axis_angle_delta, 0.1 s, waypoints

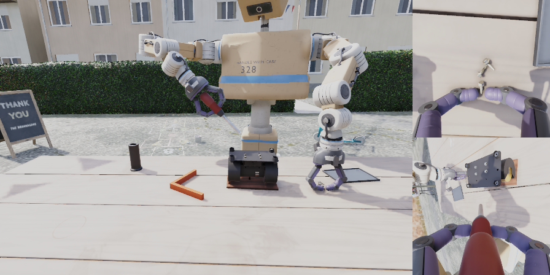R 391 -153 231, -2 70 -72, 0 -72 -70, 23, tips 0 -20 130, 0 19 130. L 483 211 -4, 0 0 -100, -29 96 0, 8, tips 0 13 128, 0 -12 129. Base. Camera 1175 2 366, -93 -24 -28, -24 97 -2

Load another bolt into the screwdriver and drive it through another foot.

right position: 0.1 0.0 0.0; rotation: -0.73 0.05 -0.69 0.5; gripper: 0.8; thumb: 0.0 1.4 -0.8; index: 0.0 -2.2 -1.4
left position: -0.2 0.0 -1.1; rotation: -0.26 0.93 -0.27 0.1; gripper: 0.2; thumb: 0.0 -0.3 -0.1; index: 0.0 0.5 -0.2
base: 0.0 0.0 -0.1
